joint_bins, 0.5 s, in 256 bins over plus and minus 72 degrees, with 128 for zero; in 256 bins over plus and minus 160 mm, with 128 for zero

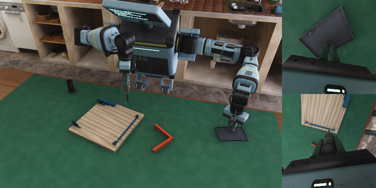R joints 143 10 -88 78 -71 101 -34, 512 -8 287, 1 -3 -100, -97 -26 0, 35. L joints 135 84 -118 98 -91 75 -16, 432 544 23, 0 1 -100, -49 -87 -1, 8. Torso joints 339. Base. Camera 1361 321 889, -76 -23 -60, -28 96 -1

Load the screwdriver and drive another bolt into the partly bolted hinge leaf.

128 128 128 128 128 128 128 58 127 128 128 128 128 126 128 21 128 128 128 128
